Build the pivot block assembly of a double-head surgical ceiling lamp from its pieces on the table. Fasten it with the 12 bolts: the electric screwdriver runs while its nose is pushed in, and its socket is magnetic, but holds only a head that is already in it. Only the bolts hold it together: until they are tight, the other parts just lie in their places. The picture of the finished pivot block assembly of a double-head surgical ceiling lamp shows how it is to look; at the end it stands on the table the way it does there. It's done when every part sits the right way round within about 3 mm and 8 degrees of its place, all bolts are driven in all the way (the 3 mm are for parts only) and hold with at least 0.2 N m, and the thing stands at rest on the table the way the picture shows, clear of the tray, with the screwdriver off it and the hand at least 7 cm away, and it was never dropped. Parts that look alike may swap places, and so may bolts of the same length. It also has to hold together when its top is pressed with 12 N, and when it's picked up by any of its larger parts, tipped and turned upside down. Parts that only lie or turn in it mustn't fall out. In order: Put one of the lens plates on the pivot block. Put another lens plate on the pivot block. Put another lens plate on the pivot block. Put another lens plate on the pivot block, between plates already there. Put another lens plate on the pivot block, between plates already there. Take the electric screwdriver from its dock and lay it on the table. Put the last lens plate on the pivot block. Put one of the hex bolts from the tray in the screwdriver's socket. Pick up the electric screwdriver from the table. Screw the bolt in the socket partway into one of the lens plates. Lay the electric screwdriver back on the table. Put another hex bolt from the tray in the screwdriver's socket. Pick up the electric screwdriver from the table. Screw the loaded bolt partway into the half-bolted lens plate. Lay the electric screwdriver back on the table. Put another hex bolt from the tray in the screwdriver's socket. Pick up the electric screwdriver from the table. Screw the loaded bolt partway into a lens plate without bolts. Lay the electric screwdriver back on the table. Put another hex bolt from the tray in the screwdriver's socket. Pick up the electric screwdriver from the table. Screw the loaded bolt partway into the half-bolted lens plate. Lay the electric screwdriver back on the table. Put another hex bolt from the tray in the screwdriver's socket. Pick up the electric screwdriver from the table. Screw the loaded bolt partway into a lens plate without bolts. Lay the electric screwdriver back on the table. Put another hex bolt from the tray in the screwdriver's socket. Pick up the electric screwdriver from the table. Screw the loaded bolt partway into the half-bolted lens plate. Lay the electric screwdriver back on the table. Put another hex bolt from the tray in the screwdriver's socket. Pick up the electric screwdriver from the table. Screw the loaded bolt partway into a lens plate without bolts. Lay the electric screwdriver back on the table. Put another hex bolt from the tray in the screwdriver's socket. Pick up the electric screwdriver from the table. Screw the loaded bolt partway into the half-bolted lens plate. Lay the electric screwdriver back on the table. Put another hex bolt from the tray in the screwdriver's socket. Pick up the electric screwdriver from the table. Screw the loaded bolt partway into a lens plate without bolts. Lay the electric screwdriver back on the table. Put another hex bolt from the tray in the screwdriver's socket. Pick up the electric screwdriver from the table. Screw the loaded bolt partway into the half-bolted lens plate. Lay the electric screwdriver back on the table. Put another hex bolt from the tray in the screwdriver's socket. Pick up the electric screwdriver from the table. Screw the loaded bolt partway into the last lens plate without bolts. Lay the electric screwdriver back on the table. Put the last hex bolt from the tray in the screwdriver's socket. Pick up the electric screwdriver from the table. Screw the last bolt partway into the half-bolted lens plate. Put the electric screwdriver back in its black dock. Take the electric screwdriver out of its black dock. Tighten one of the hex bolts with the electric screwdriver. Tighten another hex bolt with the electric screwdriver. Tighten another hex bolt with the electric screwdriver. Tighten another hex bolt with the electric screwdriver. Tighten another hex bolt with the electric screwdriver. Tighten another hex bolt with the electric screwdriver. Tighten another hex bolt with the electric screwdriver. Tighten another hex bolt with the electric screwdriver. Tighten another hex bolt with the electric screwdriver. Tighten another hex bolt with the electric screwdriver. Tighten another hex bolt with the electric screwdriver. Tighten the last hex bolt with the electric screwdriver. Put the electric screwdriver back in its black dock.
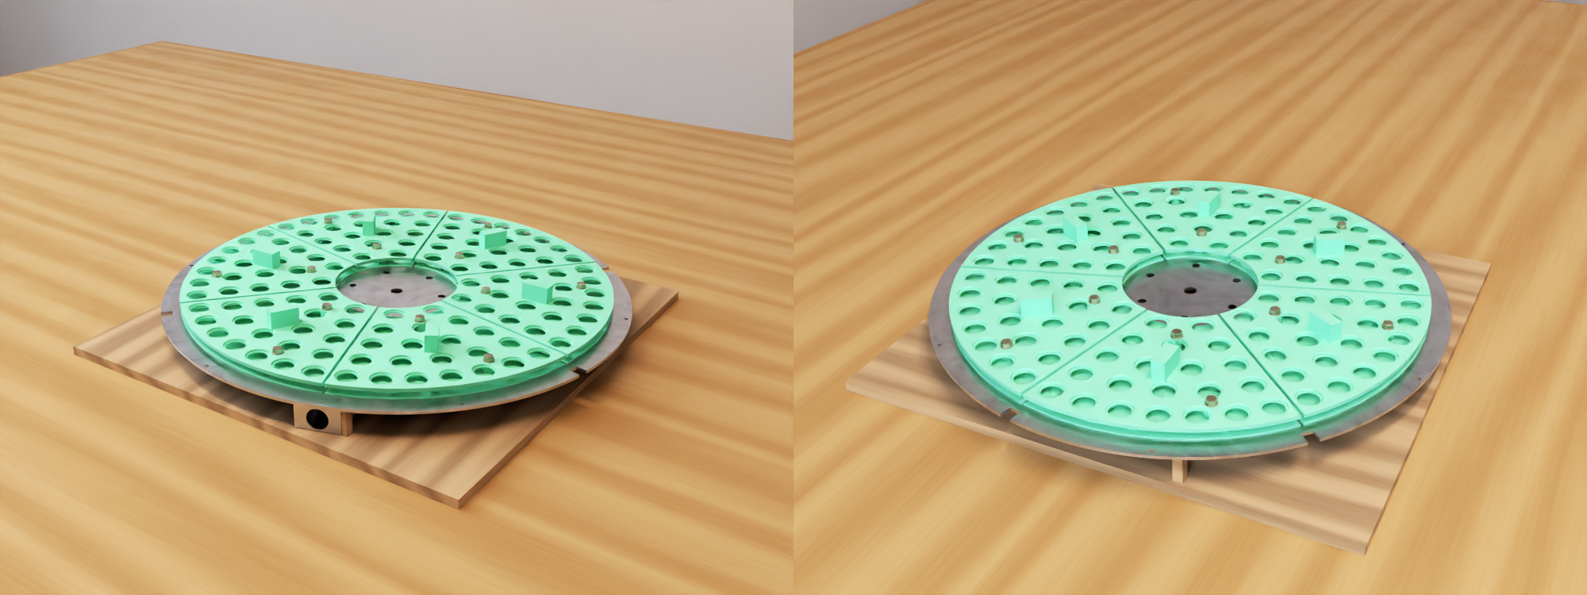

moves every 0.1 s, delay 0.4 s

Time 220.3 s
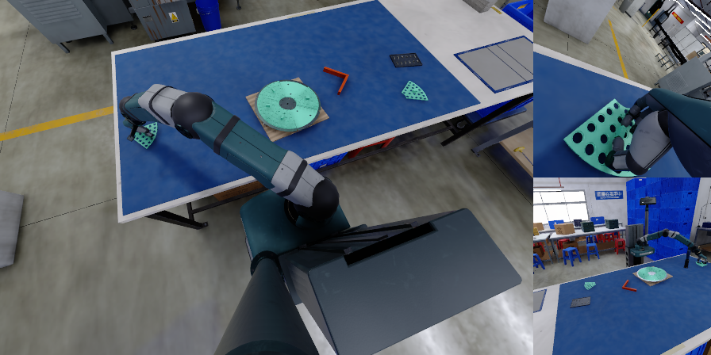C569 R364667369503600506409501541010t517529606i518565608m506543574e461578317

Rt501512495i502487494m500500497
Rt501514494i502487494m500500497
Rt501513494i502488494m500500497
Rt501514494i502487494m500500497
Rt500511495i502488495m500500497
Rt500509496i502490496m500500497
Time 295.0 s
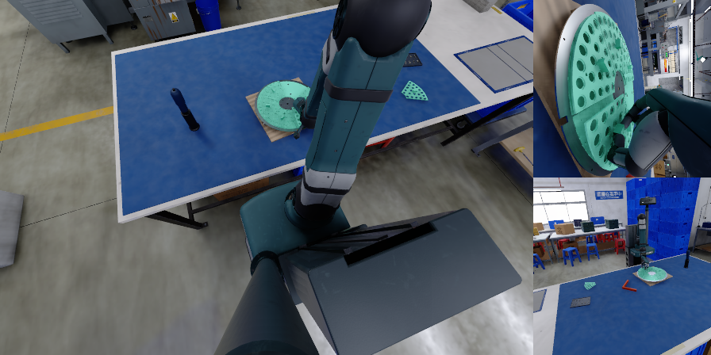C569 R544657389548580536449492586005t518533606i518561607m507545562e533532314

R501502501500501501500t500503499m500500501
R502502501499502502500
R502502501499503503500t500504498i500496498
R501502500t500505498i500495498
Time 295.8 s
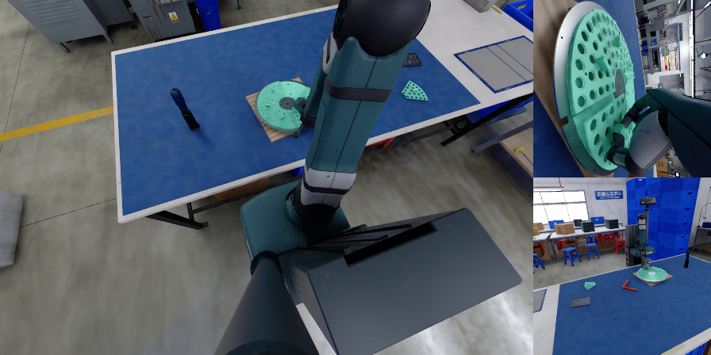C569 R545657389547582534452491587005t518533606i518561607m507545563e534533315

hold
hold
hold
hold
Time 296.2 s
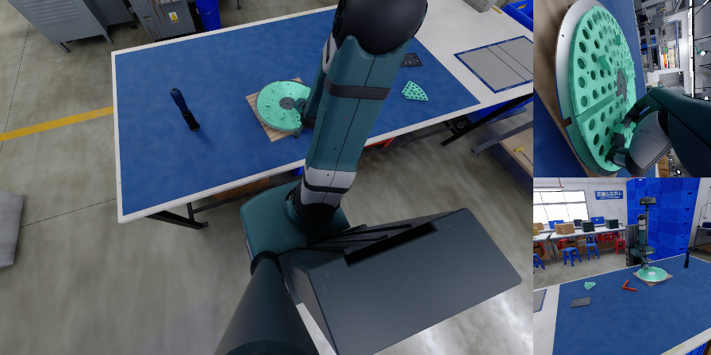C569 R545659389546582533453491588005t518533606i518561607m507545562e534534317

hold
R500501500
hold
R500502500
hold
R500500500
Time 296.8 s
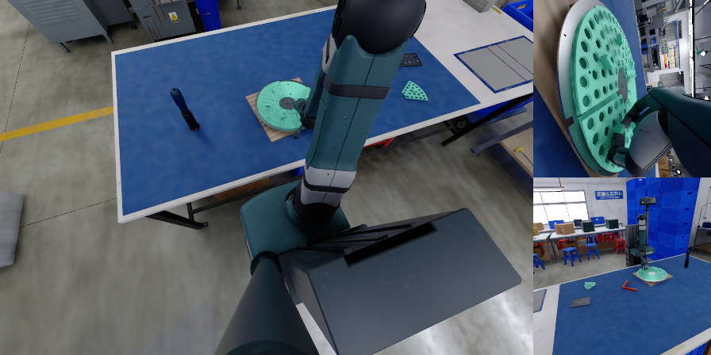C569 R545659389546582533452491588005t518533606i518561607m507545562e534534317

hold
Ri501495498
hold
hold
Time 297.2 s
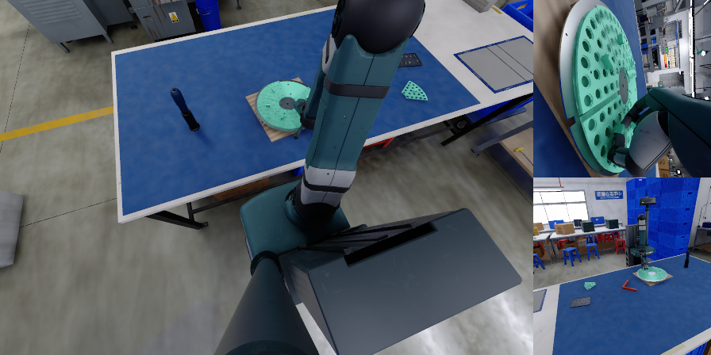C569 R545660389546582533452491588005t518533606i518562607m507545562e534534318

hold
hold
hold
hold
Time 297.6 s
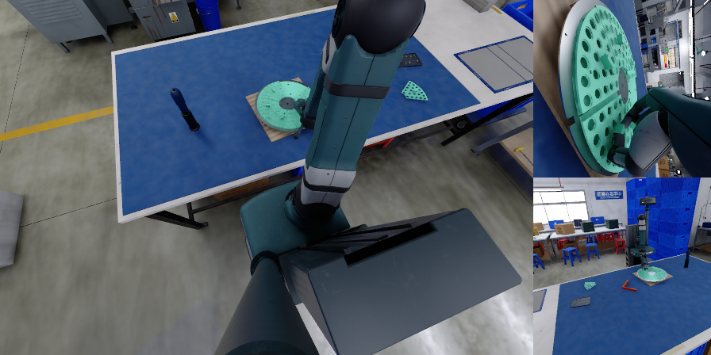C569 R545660389546582533453491588005t518533606i518562607m507545562e534534317

hold
hold
R499500501
R498500501
R497500501500499500500
R497500501
R497500502500499500500
R497501502t500504499
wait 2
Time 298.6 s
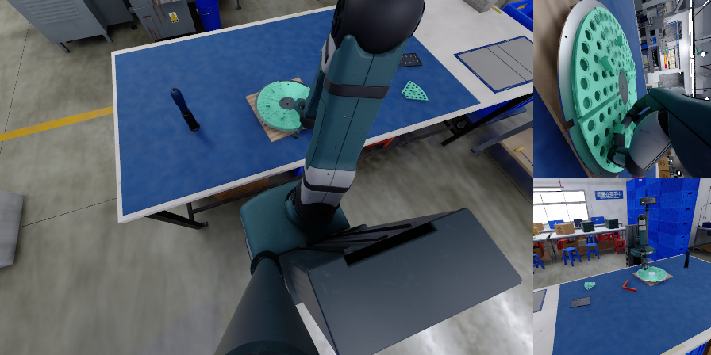C569 R544660390546582534452491587005t518533606i518562607m507545562e534534318

hold
hold
hold
hold
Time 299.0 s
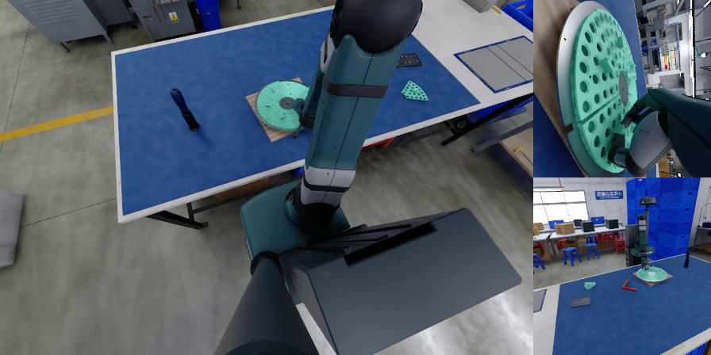C569 R543660390546582534451491587005t517533606i518562607m507545562e534534318

hold
hold
R499500500
R499499500
hold
R499499500500500501500
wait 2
R500500500500500500500
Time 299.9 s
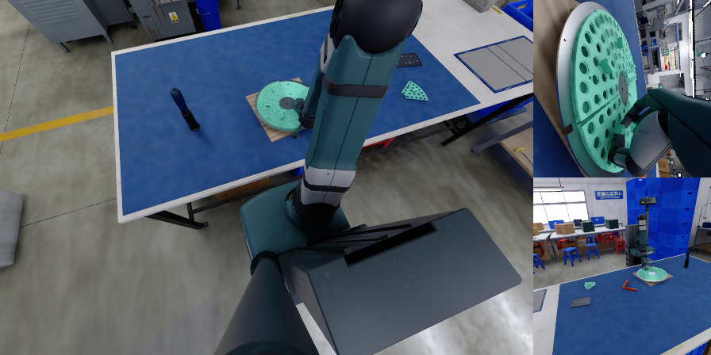C569 R543660390546582534451491587005t517533606i518561607m507545562e534534318

Rt501504498i500496498
hold
hold
hold
Ri501496498
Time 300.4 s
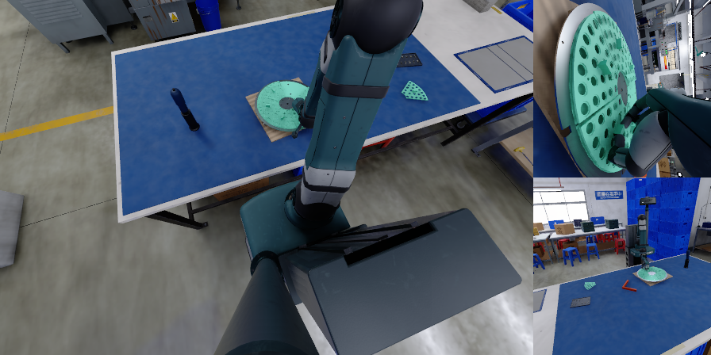C569 R543659390545583534451491587005t517533606i518561607m507545562e533534317

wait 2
R500500500500501501500
hold
R501500500499501502500
hold
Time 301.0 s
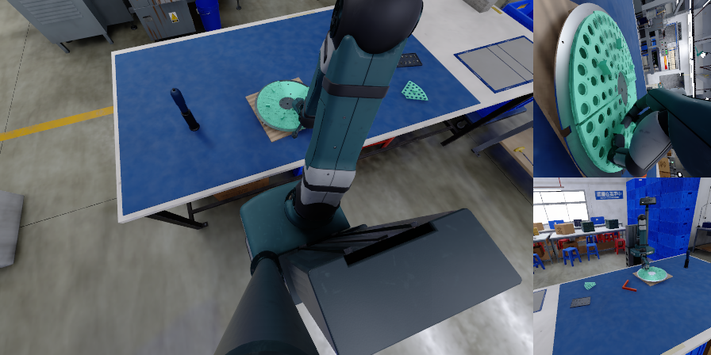C569 R543659390545583534451491587005t518533606i518561607m507545562e533534317

R501500500500501501500
hold
hold
hold
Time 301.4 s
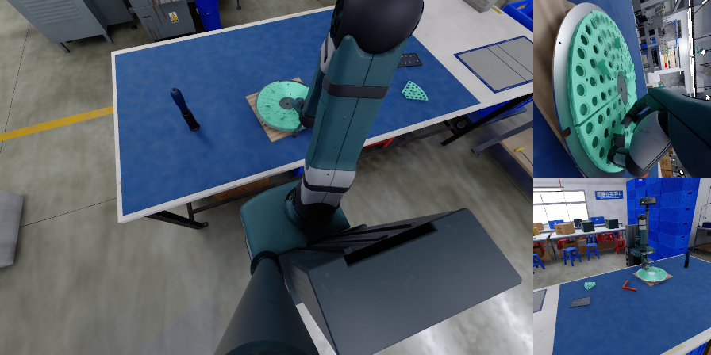C569 R543659390544584532453491588005t518533606i518561607m507545562e534534317

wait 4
Rt500501500i500499500
Rt500499500i500501500
Rt500496501i500503500
Rt500496500i500503499
hold
Ri500502500m500499503
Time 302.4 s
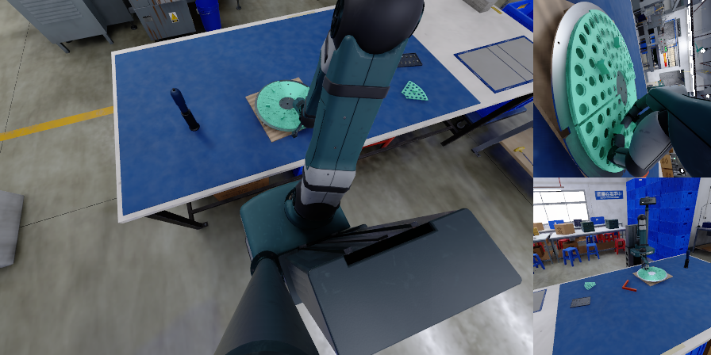C569 R543659390544584532454490588006t518532606i518562607m507545562e534534317

Ri499501501m500498507
Rm500499508
R500499500m500499507
Rm499500505
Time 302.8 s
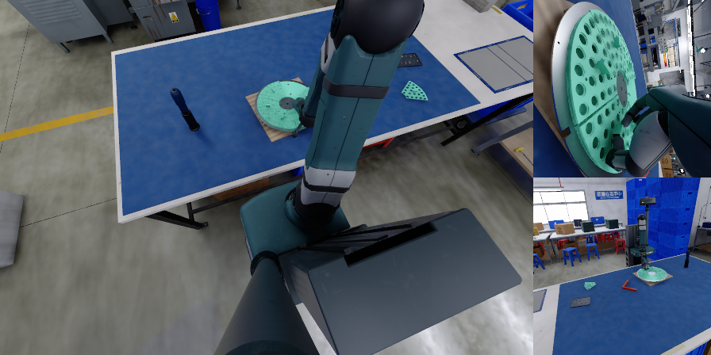C569 R543659390544584532454490588011t518529607i518565607m507545562e534534317

R500498500m499500504
R500497500t500499500i500501500
R500494500
R500491501t499496500i499504500
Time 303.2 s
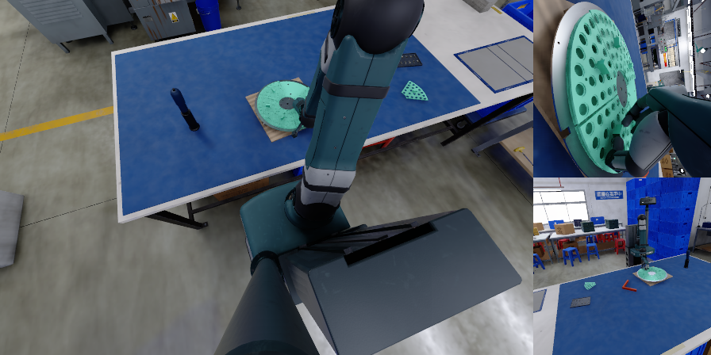C569 R543659390544584532454490588011t518528606i517566608m507543571e534534317

R500487501
R500484500t499496500
R500484500t500498500i500502500
R500485500i500501500
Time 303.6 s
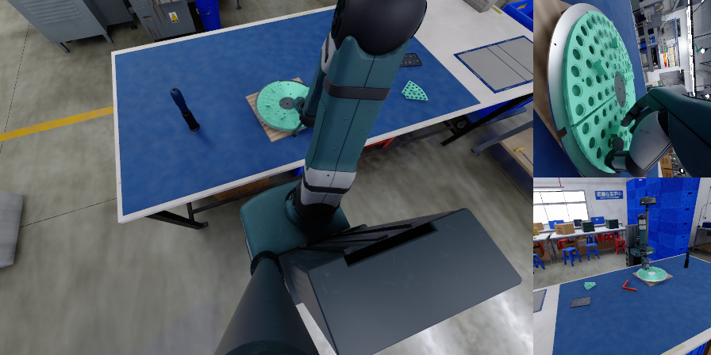C569 R543658390544584533454490588012t518528606i517566608m506543574e533533316

R500491500
hold
R500500500
hold
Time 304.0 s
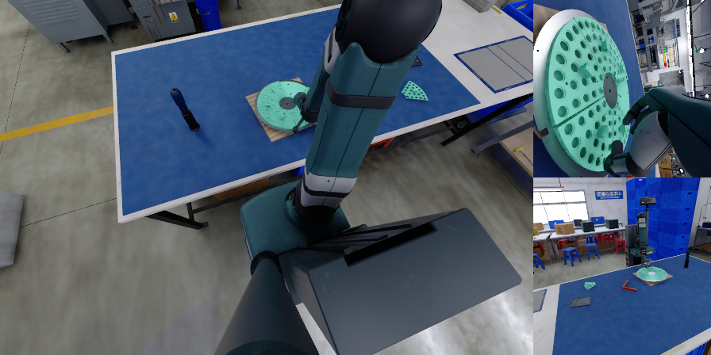C569 R543652390544584533454490588018t517523606i517570608m506543574e533530309

hold
hold
hold
hold
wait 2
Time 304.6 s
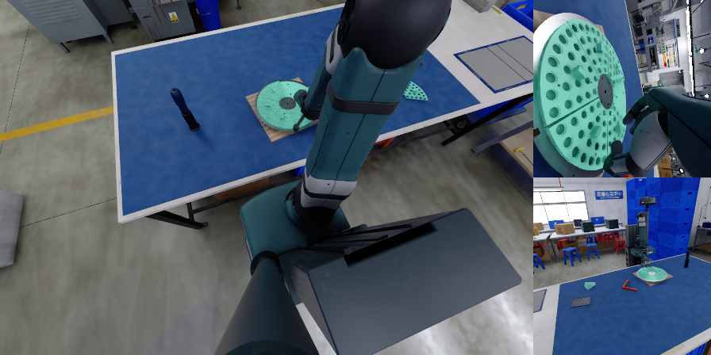C569 R543650390544584533454490588019t517523606i517571608m506543574e533529306

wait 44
Rt500499501i500501502m500500501
Rt501494509i499509511m500501513
Rt501482517i501523517m499515536
Rt501472516i503529514m498545548
Rt499471508i504524505m499554537
Rt498482501i504512499m500545516
Rt498492499i502504499m500526502
Rt498497499m500513499
Rm500507500
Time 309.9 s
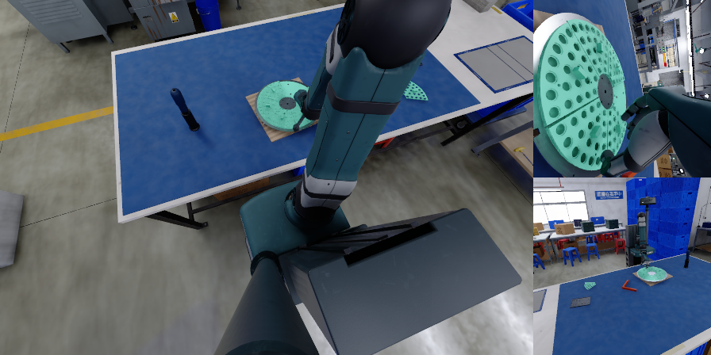C569 R543650390544584533454490588052t518507622i517593625m505556609e533529306

R500498500
R500491500
R498482500500499499500t500508501i500496501m500495500
R488475504502495497500t500515501i500488501m500488500
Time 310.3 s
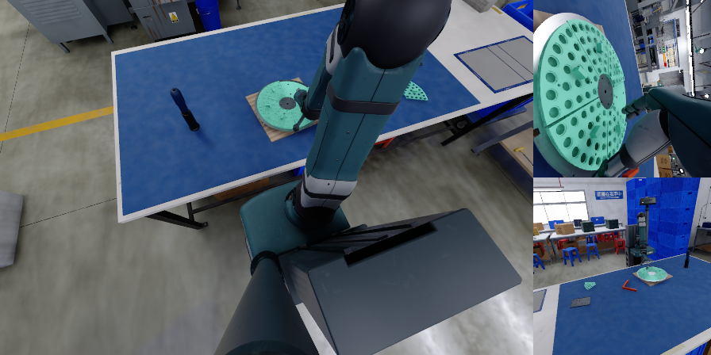C569 R543650390544584533454490588096t516489623i521604625m504604625e533529306

R476473510505490495500t500514501i500487501
R464481516507486493500t500506500i501490500m500489500
R456491518508483492500t500503500i501497500m500495500
R450498516509482491500i500501500m500501500
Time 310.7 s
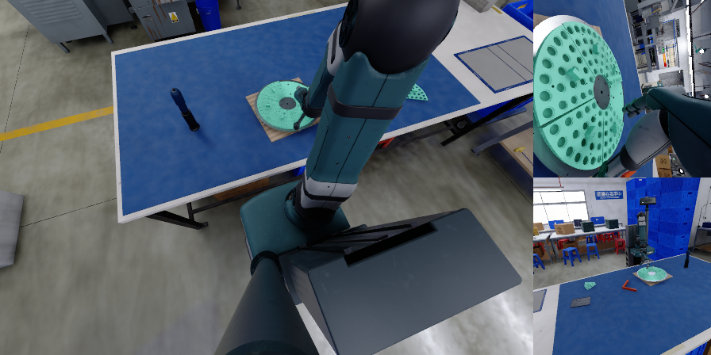C569 R543646390544584533453490588096t515489623i521604625m504606626e532528302

R446499512511481491500i500499500m500498500
R445499508512481492500
R445500504511482492500
R445500499511482492500
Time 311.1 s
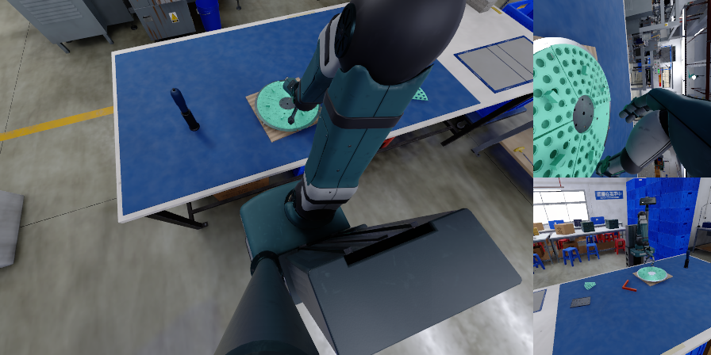C569 R530638397544576548436489576074t515502624i521591626m504592625e529527299

R445500495512483493500
R446501491513483494500
R446501488513483494500
R446501484513484494500
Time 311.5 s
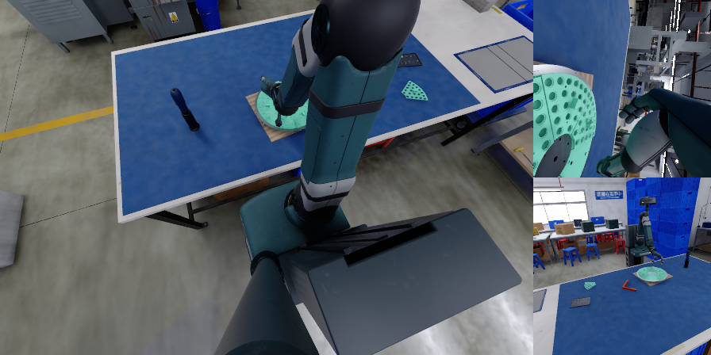C569 R508637402538561569417488555072t515503624i521590626m504591625e524529306

R447501481513484494500
R448501478514485495500
R449501476514485496500
R452501473514485496500
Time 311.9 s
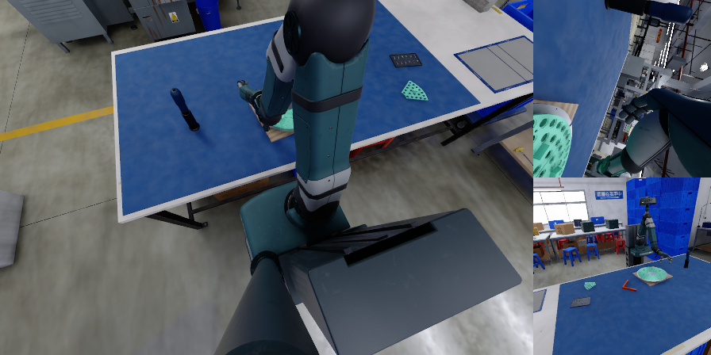C569 R486636400525544586406490532072t515504624i521590626m504590625e516532311

R454500469514486497500
R456500465513486498500
R459500461512487498500
R463500458510487499500
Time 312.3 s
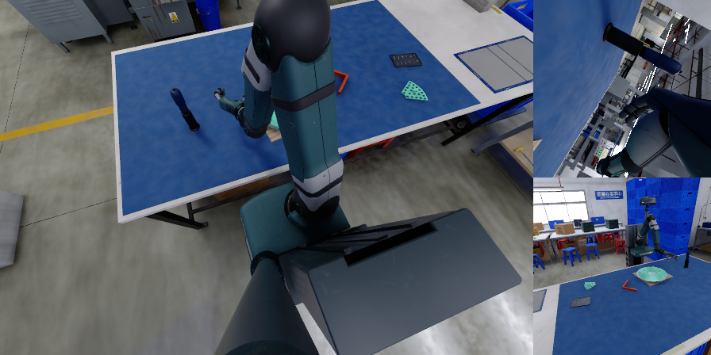C569 R465635392507525597401494509072t515504624i521590626m504590625e506536315

R466500455507487500500
R469500453504487500500
R473500455501488500500
R475504468500491500500
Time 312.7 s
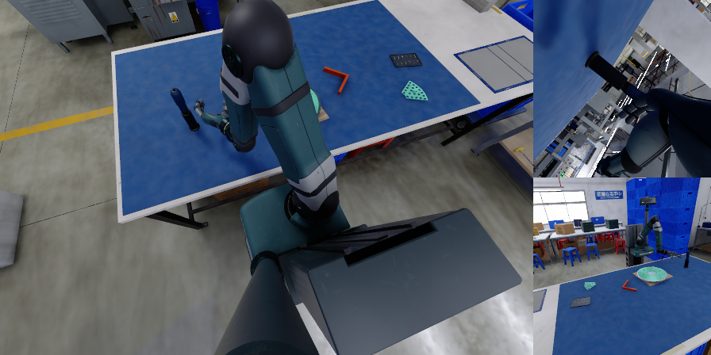C569 R446634379489507599401498489072t515504624i521590626m504590625e495541315

R477509485500494500500
R482511499
R490509505500500500500
R496504505
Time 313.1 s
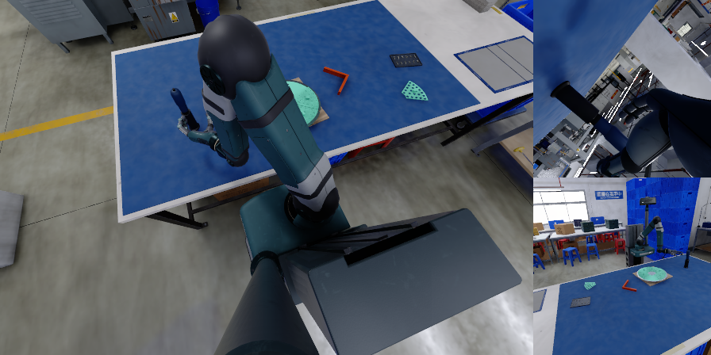C569 R433634361472501596404500472072t515504624i521590626m504590625e488542310

hold
hold
hold
R500500500
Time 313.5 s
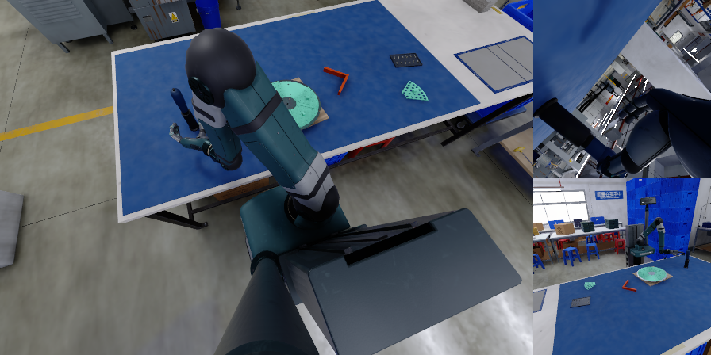C569 R426637359467500594406500467072t515504624i521590626m504590625e483546310

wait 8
R499500502
R494500510500501500500
R490500518500502500500
R489499526500503500500
R489499529500504500500
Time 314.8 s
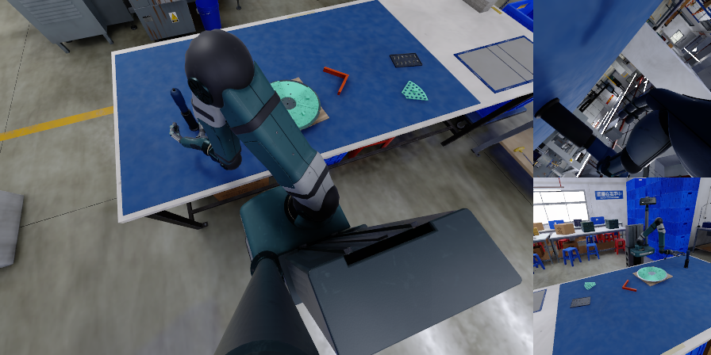C569 R425638360467500595405500467072t515504624i521590626m504590625e483546310

R490499529500504500500
R492499525500503500500
R494500518
R496500511499501500500
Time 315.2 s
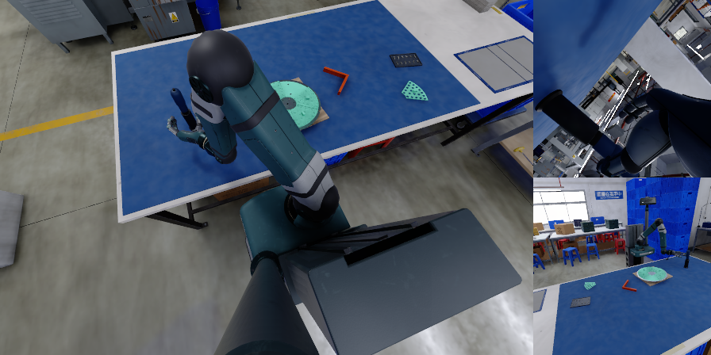C569 R421637368471500596404500471072t515504624i521590626m504590625e483548312

R499500505
R500499502500500500500
Rt500502500i500499500m500498500
R500500500t500512500i500489500m500488500
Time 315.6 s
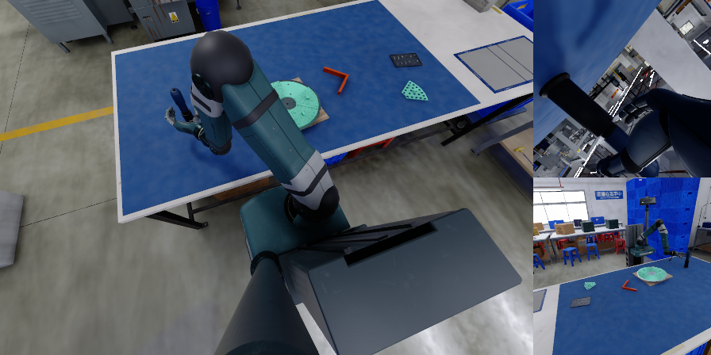C569 R418638377474500597403500474072t515504624i521590626m504590625e482550316

hold
Rt500511500i500489500m500488500
Rt500503500i500495500m500495500
Rt500502500i500495500m500496500
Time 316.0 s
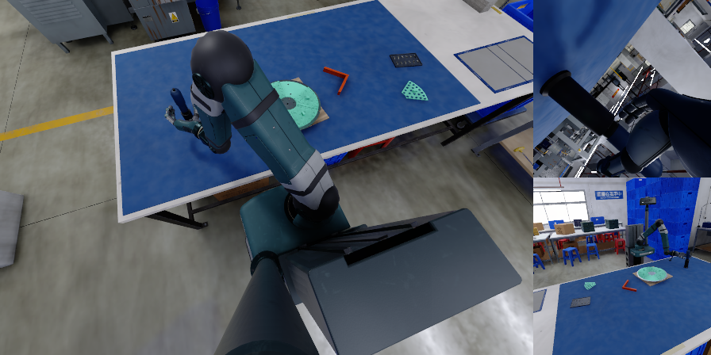C569 R418637378475500597403500475070t515504624i521590626m504589626e483550316

Rt500503500
hold
Rt500504499i500496499m500498499
Rt500510499i500492499m500496499
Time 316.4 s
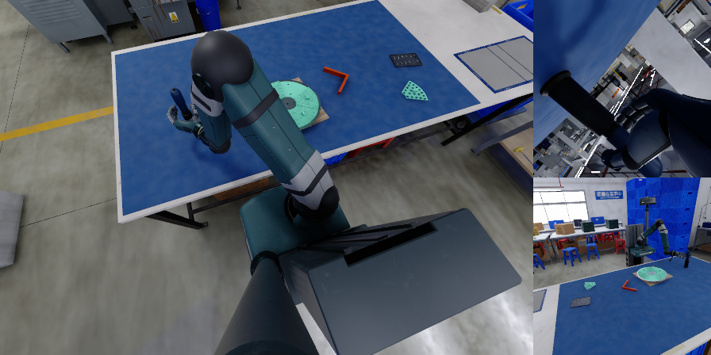C569 R418637378475501597403500475046t516516624i521578626m504577626e483550316

Rt500501500i500497500m500497500
Rt500509500i500496500m500491500
Rt500502500i500496500m500496500
Rt500503500m500495500
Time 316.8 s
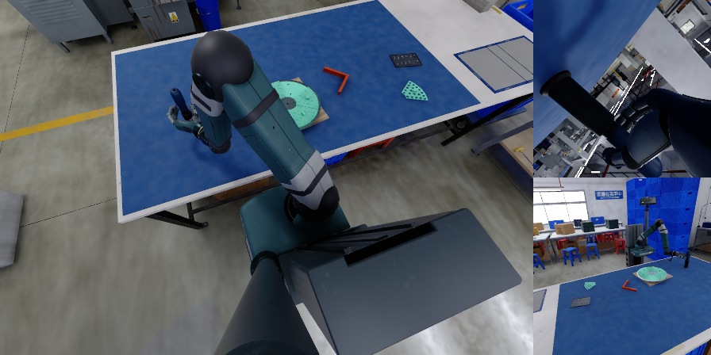C569 R418637378475500597403500475039t516519624i521573625m505574625e483550316

Ri500499500m499500500
Rt501512497i500494498m500496498
Rt502523493i499487496m500493497
Rt502528490i499482494m500490496
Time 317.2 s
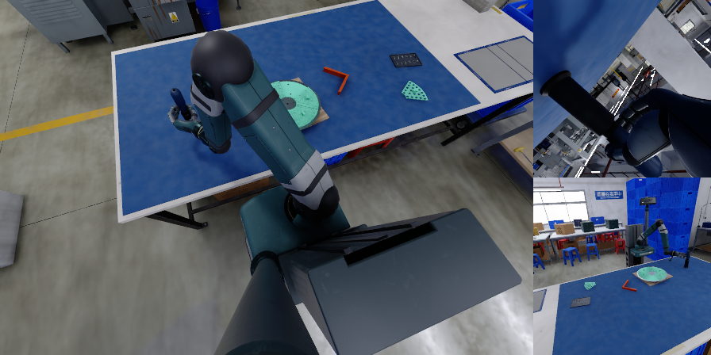C569 R418637378475500597403500475028t516525624i521568625m505568625e483550316

Rm500491497
Ri499482494m500490497
hold
hold
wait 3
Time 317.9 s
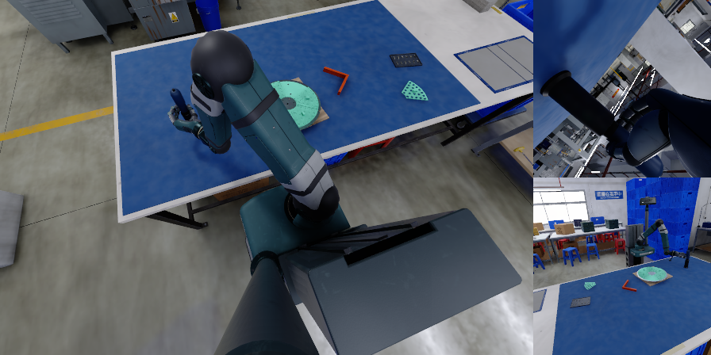C569 R418638378475501597403500475024t515528624i520567625m504567625e483550316

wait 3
R500498500i500483495
R500492500
R500485500
R501478499t502525491
R501471499t502524492
R501463498
R501458498t501524492i500484495m501491497
R501459499t501523492
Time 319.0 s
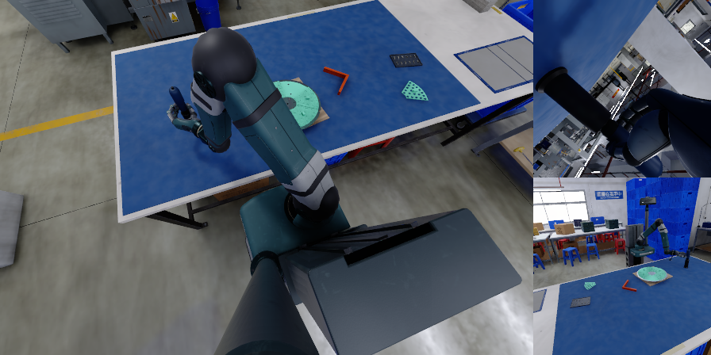C569 R418635378475501597403500475024t515528624i521567625m504567625e484548315

R501465500
R500475501i499485495
R500484502
R500492501
